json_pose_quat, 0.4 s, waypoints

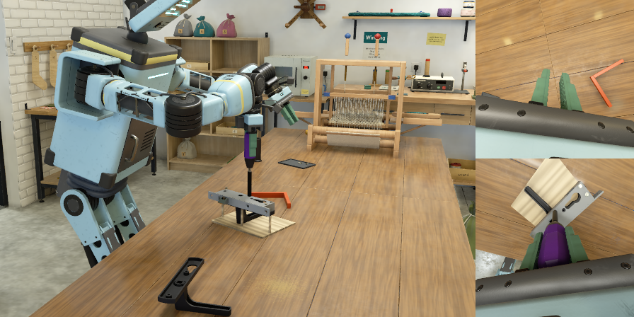R 469 -72 247, 2 0 -100, 50 -87 0, 33. L 538 351 275, 57 0 -82, -41 -87 -29, 17. Base. Camera 831 -1681 637, -24 94 -24, 97 24 1
{"right": {"position": [0.469, -0.072, 0.247], "rotation": [0.000, 0.966, 0.259, 0.009], "gripper": 0.033}, "left": {"position": [0.538, 0.351, 0.275], "rotation": [0.079, -0.922, 0.247, -0.288], "gripper": 0.017}, "base": [0.000, 0.000, 0.000]}

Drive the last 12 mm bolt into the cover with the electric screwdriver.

{"right": {"position": [0.444, -0.059, 0.276], "rotation": [-0.002, 0.966, 0.258, 0.008], "gripper": 0.000}}
